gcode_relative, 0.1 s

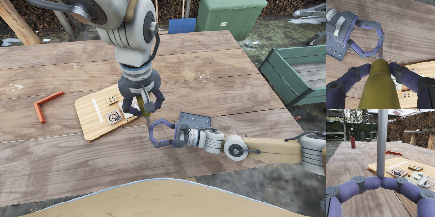R 303 53 100, 18 98 0, 98 -18 0, 0, tips 0 -7 129, 0 6 130. L 301 49 236, -1 0 -100, -37 93 0, 22, tips 0 19 146, 0 -20 146. Base. Head 0 57. Camera 93 -1 572, 54 0 -84, 0 -100 0

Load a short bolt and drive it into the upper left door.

T2 G91 G1 X-0.4 Y0.1 Z0.2 A0.0 B0.0 C-3.6 S7.0
